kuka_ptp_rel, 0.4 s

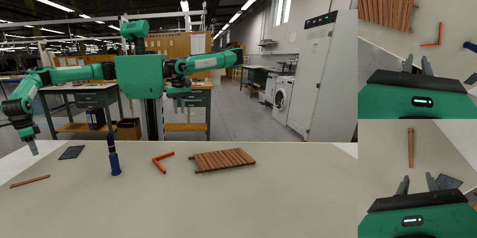R joints 90 45 -105 76 -84 77 71, 683 -355 137, -4 3 -100, -67 -74 0, 46. L joints 108 61 -106 118 98 -86 77, 504 300 267, 0 0 -100, 38 -93 0, 24. Torso joints 641. Base. Camera 1320 382 515, -94 -10 -33, -9 100 -4

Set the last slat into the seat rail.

R: PTP_REL {A1 -4.89, A2 -5.46, A3 -0.13, A4 -11.50, A5 -0.84, A6 -4.14, A7 4.90}
L: PTP_REL {A1 0.05, A2 0.05, A3 0.02, A4 0.12, A5 0.00, A6 -0.03, A7 0.08}
